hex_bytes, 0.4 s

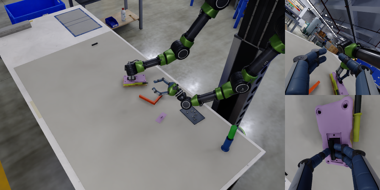R -85 1176 1305, -3 95 32, 6 32 -95, 7, tips 0 -13 145, 12 11 146, -12 12 146. L 81 1046 1074, -97 -22 7, 18 -56 81, 30, tips 0 24 146, 12 -23 147, -12 -23 147. Base. Camera 1995, 0 73 69, 100 0 0

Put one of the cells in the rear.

80380D823800800800FFF80080080080080C80A800800800800800800800800800C39800800800800800800800800800800800800
